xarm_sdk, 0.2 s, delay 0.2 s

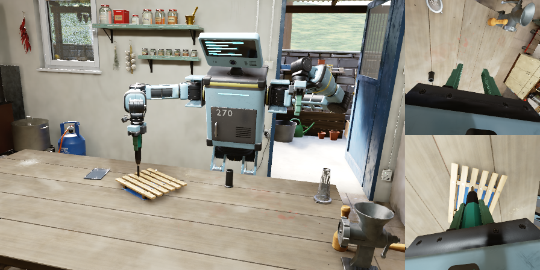R 468 -426 203, 0 1 -100, -100 7 0, 29. L 456 331 441, 42 0 -91, 91 0 42, 44. Base. Camera 1877 245 691, -94 -22 -26, -24 97 3
right.set_servo_cartesian([468.1, -426.1, 203.4, 179.8, 0.3, -93.8])
right.set_gripper_position(226)
left.set_servo_cartesian([456.4, 331.4, 440.6, 155.1, 0.1, 89.9])
left.set_gripper_position(338)
base.move(0.0, 0.0, 0.0)

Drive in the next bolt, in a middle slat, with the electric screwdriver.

right.set_servo_cartesian([467.7, -427.4, 196.0, 180.1, 0.0, -93.8])
right.set_gripper_position(2)
left.set_servo_cartesian([457.1, 330.2, 441.2, 155.1, 0.0, 89.9])
base.move(0.0, -0.1, 0.0)
